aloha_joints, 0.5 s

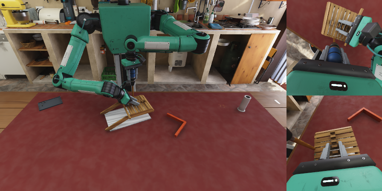R joints 29 32 -50 107 -101 67 -51, 469 -17 98, -11 74 -67, 99 15 0, 30. L joints 83 16 -90 119 -97 91 120, 397 -22 236, 0 0 -100, 29 -96 0, 36. Torso joints 685. Base. Camera 1194 -165 700, -77 21 -60, 25 97 1
[1.450, 0.287, -1.574, 2.082, -1.693, 1.597, 2.092, 0.33, 0.508, 0.558, -0.867, 1.861, -1.766, 1.172, -0.897, 0.27, 0.685, 0.000, 0.000, 0.000]

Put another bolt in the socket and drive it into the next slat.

[1.440, 0.286, -1.582, 2.077, -1.707, 1.587, 2.088, 0.00, 0.509, 0.555, -0.871, 1.854, -1.771, 1.175, -0.896, 0.27, 0.684, 0.000, 0.000, 0.000]
